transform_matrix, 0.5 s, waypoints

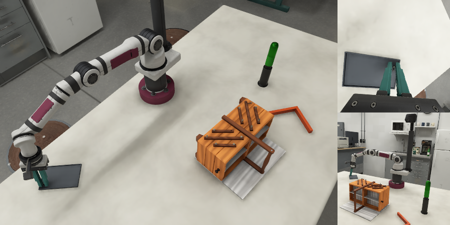R -21 -622 18, 3 -22 -98, -67 -73 14, 10. Camera 645 -603 921, -44 45 -78, 77 64 -6
matrix: 0.743 -0.668 0.035 -0.021 -0.647 -0.731 -0.216 -0.622 0.170 0.138 -0.976 0.018; gripper: 0.010

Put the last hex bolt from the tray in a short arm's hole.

matrix: 0.738 -0.674 0.033 -0.021 -0.653 -0.726 -0.216 -0.622 0.170 0.138 -0.976 0.017; gripper: 0.003
